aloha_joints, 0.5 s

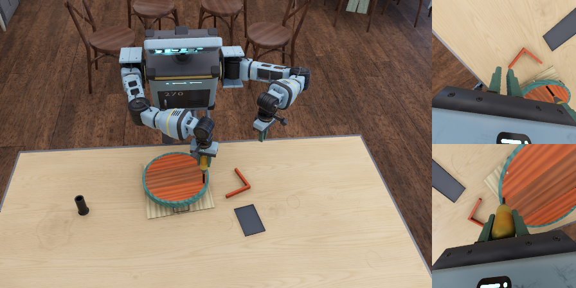R joints 121 -5 -83 58 -91 97 -99, 556 68 213, 0 0 -100, -31 -95 0, 35. L joints 132 64 -90 110 100 -100 -88, 461 340 256, 0 0 -100, 71 -71 0, 13. Torso joints 393. Base. Camera 1692 -21 1495, -69 8 -71, 10 100 3
[2.303, 1.120, -1.569, 1.920, 1.744, -1.742, -1.542, 0.12, 2.105, -0.091, -1.451, 1.021, -1.590, 1.694, -1.722, 0.32, 0.393, 0.000, 0.000, 0.000]

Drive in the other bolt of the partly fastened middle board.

[2.304, 1.119, -1.569, 1.917, 1.744, -1.743, -1.543, 0.12, 2.097, -0.090, -1.455, 1.023, -1.593, 1.686, -1.722, 0.19, 0.393, 0.000, 0.000, 0.000]
